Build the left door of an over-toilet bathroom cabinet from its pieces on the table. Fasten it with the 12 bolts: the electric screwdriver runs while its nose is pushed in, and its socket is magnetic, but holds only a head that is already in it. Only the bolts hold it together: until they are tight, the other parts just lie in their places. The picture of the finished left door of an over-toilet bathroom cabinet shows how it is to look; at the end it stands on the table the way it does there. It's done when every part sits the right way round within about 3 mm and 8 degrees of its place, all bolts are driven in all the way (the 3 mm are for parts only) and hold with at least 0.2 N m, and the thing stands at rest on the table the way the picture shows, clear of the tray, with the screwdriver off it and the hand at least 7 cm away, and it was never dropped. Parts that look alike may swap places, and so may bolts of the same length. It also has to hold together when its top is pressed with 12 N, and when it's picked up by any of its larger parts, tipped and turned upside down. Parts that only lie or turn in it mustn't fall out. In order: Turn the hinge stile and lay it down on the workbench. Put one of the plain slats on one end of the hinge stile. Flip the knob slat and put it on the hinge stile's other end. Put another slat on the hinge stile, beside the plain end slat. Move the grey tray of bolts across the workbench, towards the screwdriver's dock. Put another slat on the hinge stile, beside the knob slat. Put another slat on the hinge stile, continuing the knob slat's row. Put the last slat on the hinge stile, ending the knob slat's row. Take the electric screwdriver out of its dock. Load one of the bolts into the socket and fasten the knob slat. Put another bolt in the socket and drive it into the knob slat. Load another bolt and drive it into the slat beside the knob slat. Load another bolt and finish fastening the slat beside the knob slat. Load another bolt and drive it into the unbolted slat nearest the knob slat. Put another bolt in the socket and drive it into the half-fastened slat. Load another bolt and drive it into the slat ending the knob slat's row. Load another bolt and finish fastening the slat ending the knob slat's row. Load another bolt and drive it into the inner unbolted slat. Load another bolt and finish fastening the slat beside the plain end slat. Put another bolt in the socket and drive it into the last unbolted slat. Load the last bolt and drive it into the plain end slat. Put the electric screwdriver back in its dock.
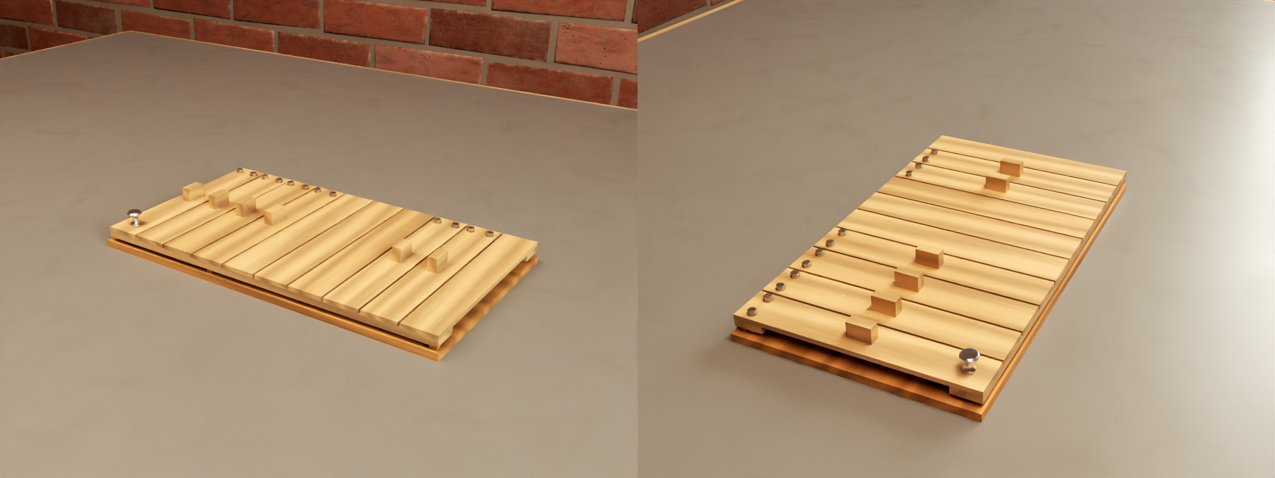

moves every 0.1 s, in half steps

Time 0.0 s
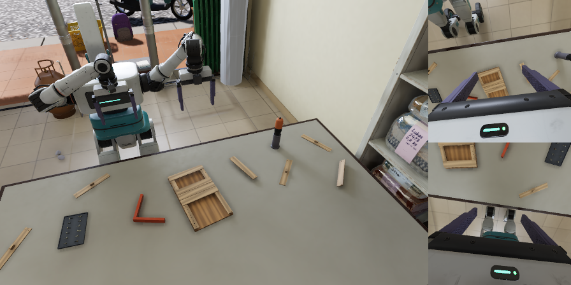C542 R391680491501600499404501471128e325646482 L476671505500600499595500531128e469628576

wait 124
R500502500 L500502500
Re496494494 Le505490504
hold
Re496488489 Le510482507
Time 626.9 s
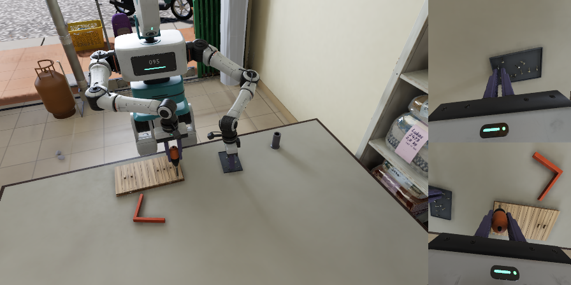C542 R451714463501600499404501471037e379646485 L515745481509600501487500599009e538665549

R500506500 L499518502
R500504500 L500514500
R500502500 L500510500
L500506500
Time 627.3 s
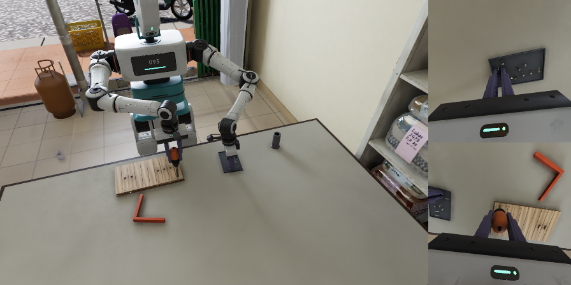C542 R451715463501600499404501471037e379647485 L515748482510600501487501599009e537666549

R500500500
L500502500500500500491
hold
hold
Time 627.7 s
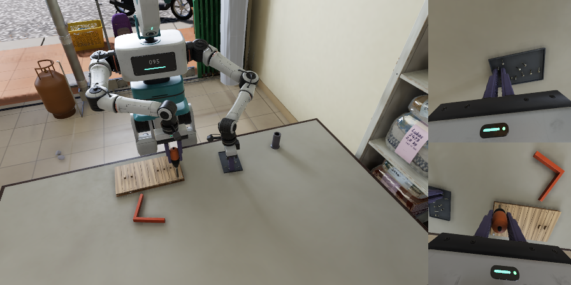C542 R451715463501600499404501471037e379647485 L515748482510600501487501599009e537666549

hold
hold
hold
hold
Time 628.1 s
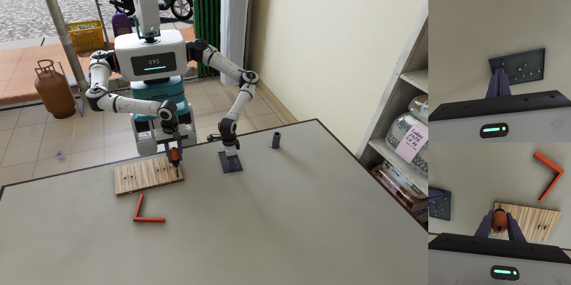C542 R451715463501600499404501471037e379647485 L515748482510600501487501599002e537666549

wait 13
L500500500
R500502500 L501494498
R502504501 L501484498
R502506501 L500472500
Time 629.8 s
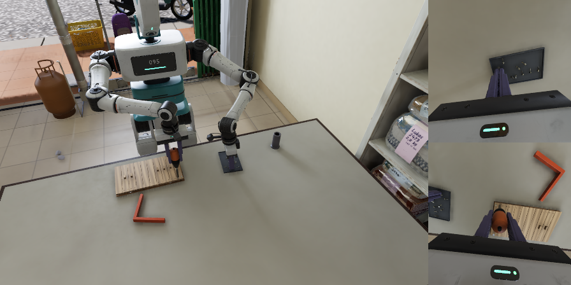C542 R451716463501600500404500471037e379648485 L515745481510600501487501599002e538666549

R500506500 L494464500499498504500
R500508500 L486462499496496509500
R500510500 L470466501491494518500
R500510500 L447470505485490533500
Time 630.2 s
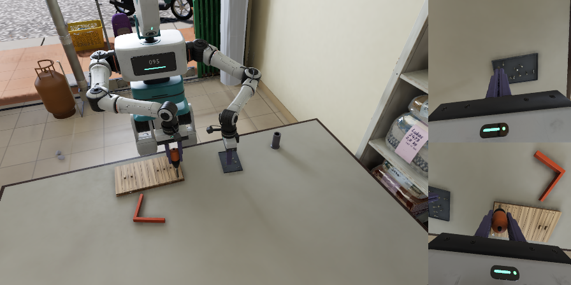C542 R451716463501600499404500471037e380648485 L510738482499600495483505598002e540663552

L429478506480486544500
L416482501477484553500
R500508500 L410484499476484561500
R500510500 L411486501477484564500
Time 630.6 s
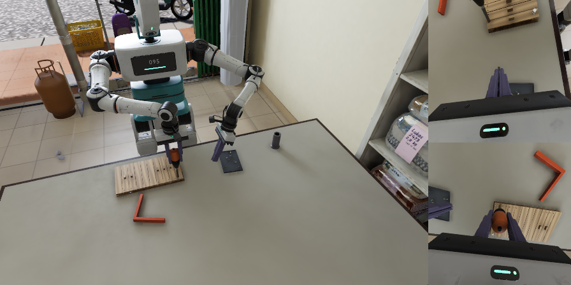C542 R451716463501600499404500471037e380648485 L492733482462589476468511594002e546666565

L412486504479484565500
L412486504480486565500
L416488499482488562500
R500510500 L420490496484490556500
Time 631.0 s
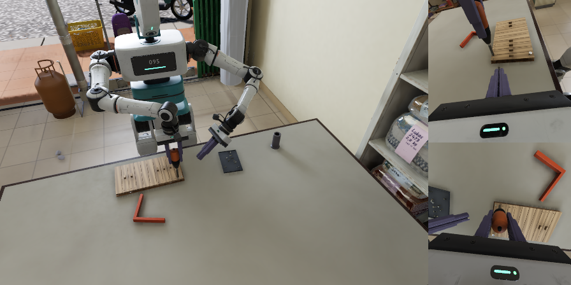C542 R451717463500600499404500471037e380648485 L473730483430559460454505589002e546674578

L426498492488492547500
L432510486493494534500
L437518479496496520500e471544482
L443522475
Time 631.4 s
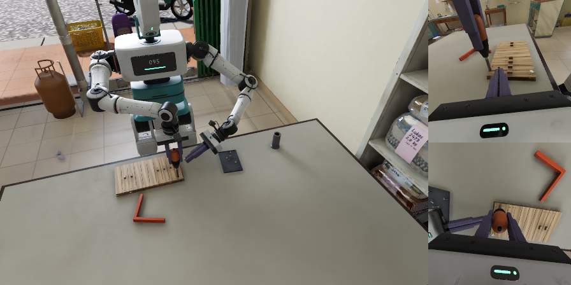C542 R451717463500600499404500471037e380648485 L458733479420540455450499587002e540686578

L450524474
L458526477
L469524481
L479522487
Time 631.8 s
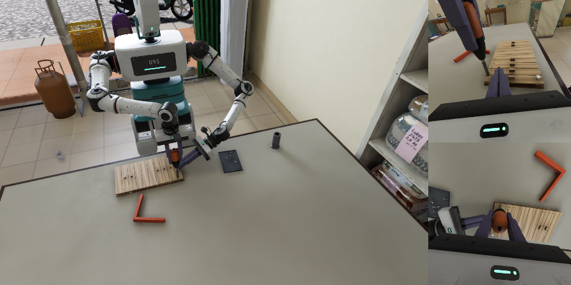C542 R451717463501600499404500471037e380648485 L450738475420540455450499587002e534691571

R500510500 L490518494
L497512497500500500500
R500510500 L501506498
hold
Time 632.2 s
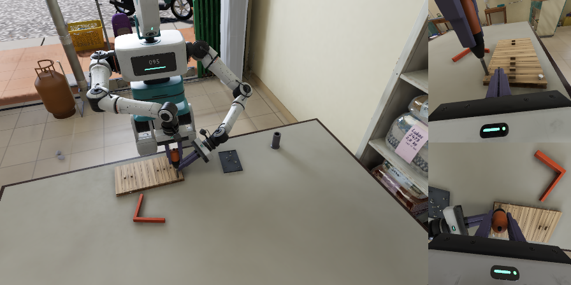C542 R451717463501600499404500471037e380648485 L449740474420540455450499587002e533693570

hold
hold
R501510498
hold
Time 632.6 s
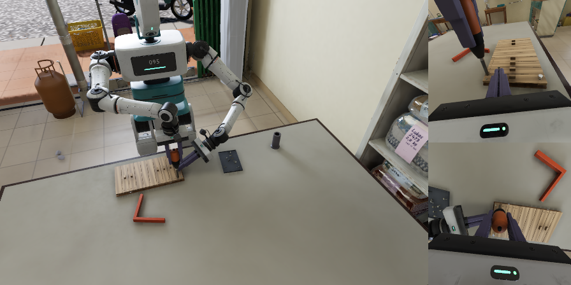C542 R451717463500600500404500471037e380649485 L449740474420540455450499587002e533693570

hold
hold
R500510500
hold
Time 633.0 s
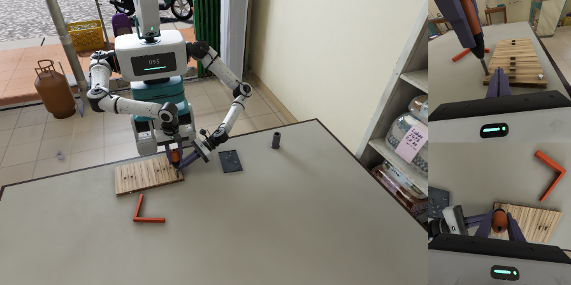C542 R451717463500600499404500471037e380649485 L449740474420540455450499587002e533693570

hold
hold
hold
hold
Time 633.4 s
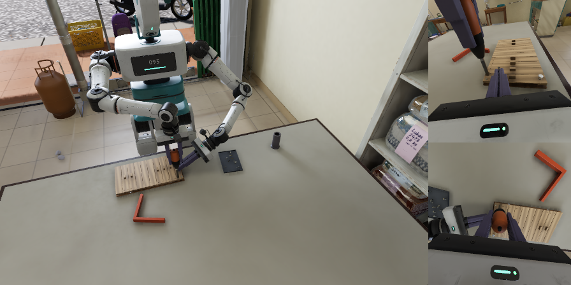C542 R451717463500600499404500471037e380649485 L449740474420540455450499587002e533693570

hold
hold
hold
hold
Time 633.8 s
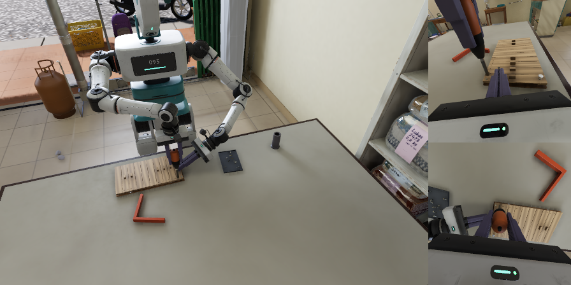C542 R451717463500600499404500471037e380649485 L449740474420540455450499587002e533693570

L500502500
L500504500
L500506500
R500508500 L500506500
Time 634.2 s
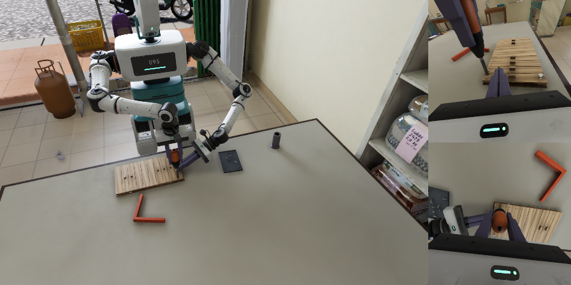C542 R451718463500600499404500471037e380649485 L449741474420540455450499587002e532693570

L500506500
L500506500
hold
L500504500
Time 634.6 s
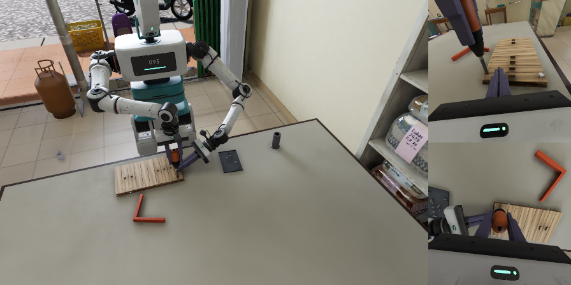C542 R451717463501600499404500471037e380649485 L449741474420540455450499587002e532694570

hold
hold
hold
hold
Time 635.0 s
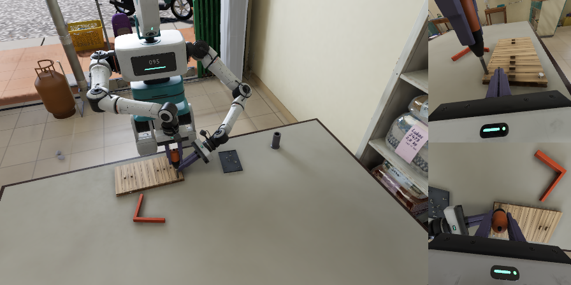C542 R451718463501600499404500471037e380649485 L449741474420540455450499587002e532694570

hold
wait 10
R500504500
R500500500
R498496499
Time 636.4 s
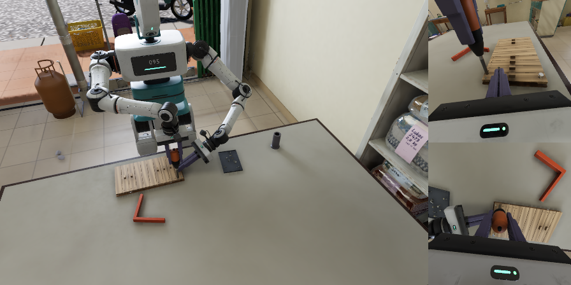C542 R451717463501600499404500471037e379648485 L449741474420540455450499587002e532694570

R498488499
R498478499
R500460500
R500450500
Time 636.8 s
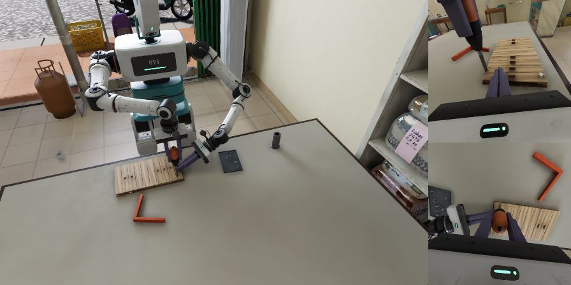C542 R451713463501600499404501471037e379646484 L449741474420540455450499587002e532694570

R498440506500494500500 L500502500
R491432516500484500500 L500496500
R486436525500476500500 L498488499497500503500
R480450533502470501500 L493478497493500512500
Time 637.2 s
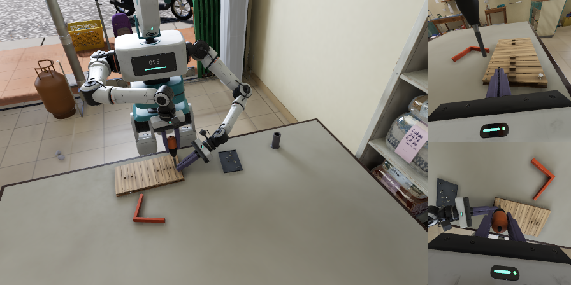C542 R449699466501600499408501461037e376639484 L449740474420539454450500587002e532694571

R480468533502472501500 L488476497491500516500
R485482526500482500500 L486478497491500518500
R489490517500490500500 L490484498492500514500
R494494509 L494490500495500507500
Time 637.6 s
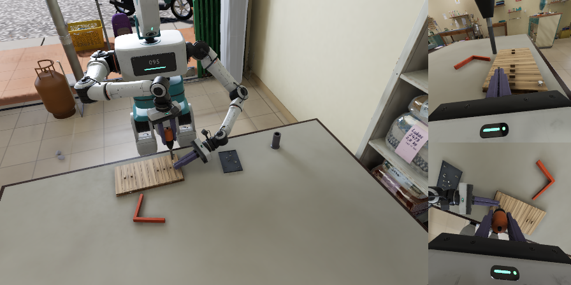C542 R446694472501600499415501447037e372637483 L446736474416526453451499587002e528699573

R499496504
hold
hold
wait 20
R500504500
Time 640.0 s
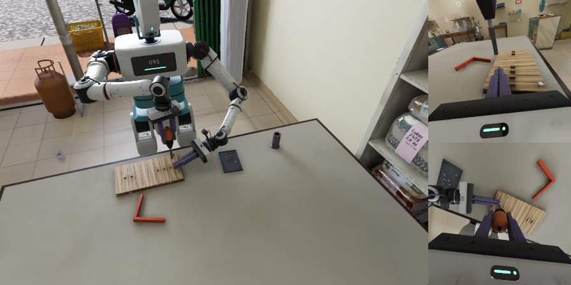C542 R446694473501600500415501447037e372637483 L446735474416525452451499587002e528699573

R502514501
R502528501
R499536502
R499534502
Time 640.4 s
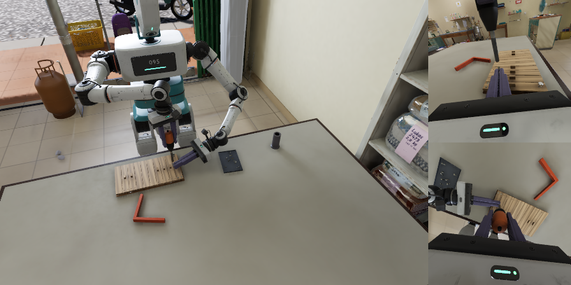C542 R446700473501600500415501447037e372640483 L446735474416525452451499587002e528699573

R501524503
R501514503 L500498500
R500506500
R500504500
